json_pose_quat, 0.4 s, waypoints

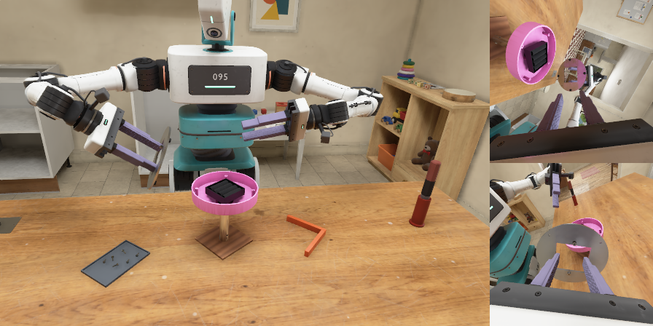R 421 -199 268, -16 77 -61, 89 -16 -43, 58. L 396 47 325, 0 -98 -19, 51 -16 84, 42. Base. Camera 1258 -123 655, -88 17 -44, 17 98 4
{"right": {"position": [0.421, -0.199, 0.268], "rotation": [0.406, -0.742, -0.507, -0.168], "gripper": 0.058}, "left": {"position": [0.396, 0.047, 0.325], "rotation": [0.613, 0.744, 0.204, -0.168], "gripper": 0.042}, "base": [0.000, 0.000, 0.000]}

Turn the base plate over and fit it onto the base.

{"right": {"position": [0.401, -0.118, 0.311], "rotation": [0.503, -0.690, -0.470, -0.224], "gripper": 0.076}, "left": {"position": [0.391, 0.009, 0.334], "rotation": [0.673, 0.692, 0.186, -0.181]}}
